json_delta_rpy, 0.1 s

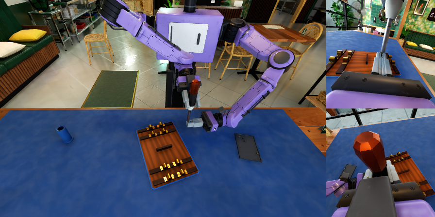R 513 30 231, 83 22 -51, 26 -97 0, 35. L 499 35 102, 25 -97 0, -97 -25 0, 3. Base. Camera 989 -58 634, -74 -5 -68, -9 100 2

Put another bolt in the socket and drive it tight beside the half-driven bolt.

{"right": {"grip": 0.28}, "left": {"grip": 0.06}}
